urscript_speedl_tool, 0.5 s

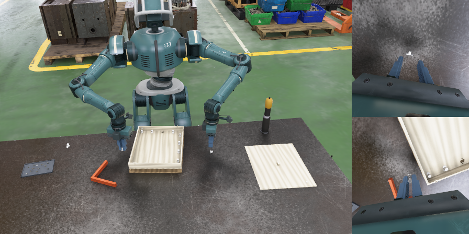R -297 935 1172, 0 100 0, 96 0 -28, 10. L 136 964 1228, -1 100 0, -19 0 -98, 39. Base. Camera 1035, -2 55 84, 100 4 0

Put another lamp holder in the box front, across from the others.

speedl(in_tool([-0.001, 0.220, -0.004, 0.00, 0.01, -0.30]), a=5) # right
rq_move(255) # right
speedl(in_tool([0.000, -0.001, 0.000, 0.00, 0.00, -0.01]), a=5) # left
rq_move(166) # left
set_base([0.000, 0.000, 0.000])
